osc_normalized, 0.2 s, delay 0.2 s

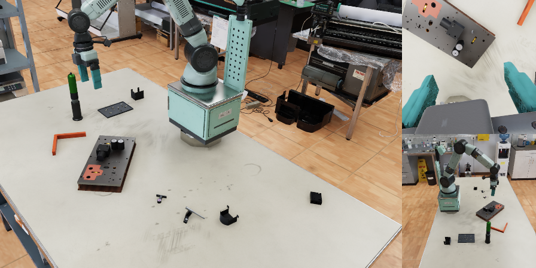R 423 -170 324, -3 11 -99, -2 -99 -11, 94. Camera 1001 1020 933, -59 -60 -54, -74 68 5

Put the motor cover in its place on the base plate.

[0.114, 0.238, -0.078, 0.042, 0.051, -0.012, -0.91]
